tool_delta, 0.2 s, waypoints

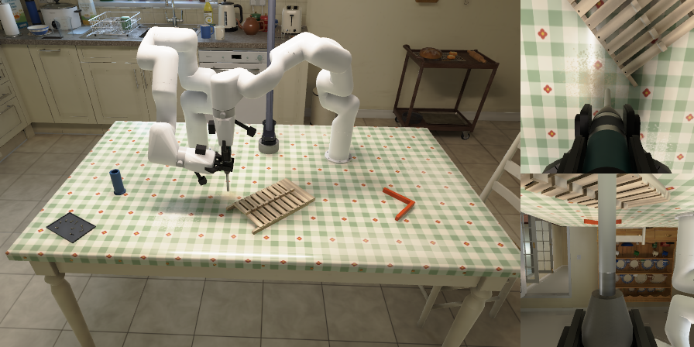R -119 717 1103, 99 17 0, 0 0 100, 34. L -119 665 1103, 0 100 0, 0 0 -100, 34. Camera 891, 0 57 82, 100 -1 0

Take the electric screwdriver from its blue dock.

R499500500500500500466 L500500501500500500466
